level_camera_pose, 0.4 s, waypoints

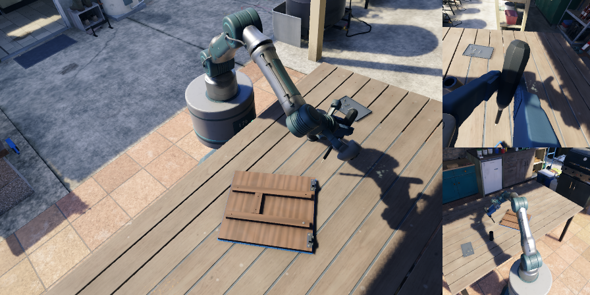R 306 812 791, 67 63 39, 43 10 -90, 29. Base. Camera 1770, -11 72 69, 99 15 0
R576703448567563539543510410029 B500500500

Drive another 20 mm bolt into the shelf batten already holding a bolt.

R544701422582551527526508404000
